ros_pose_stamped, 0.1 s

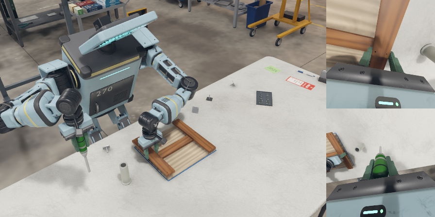R 471 -339 332, 0 0 -100, 0 -100 0, 31. L 449 -15 56, 0 0 -100, -2 -100 0, 46. Base. Camera 1338 -579 1122, -65 47 -60, 62 79 -4
right_pose: {position: {x: 0.4709, y: -0.3393, z: 0.3319}, orientation: {x: -1.000, y: -0.001, z: 0.000, w: 0.001}}
right_gripper: {position: 0.0311}
left_pose: {position: {x: 0.4494, y: -0.0155, z: 0.0560}, orientation: {x: 1.000, y: -0.009, z: 0.000, w: 0.000}}
left_gripper: {position: 0.0461}
base: {forward: 0.0000, left: 0.0000, turn_left: 0.000}

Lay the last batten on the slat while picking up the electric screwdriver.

right_pose: {position: {x: 0.4706, y: -0.3393, z: 0.3327}, orientation: {x: -1.000, y: -0.001, z: -0.001, w: 0.000}}
right_gripper: {position: 0.0004}
left_pose: {position: {x: 0.4477, y: -0.0007, z: 0.0442}, orientation: {x: 1.000, y: -0.007, z: 0.000, w: 0.000}}
left_gripper: {position: 0.0361}
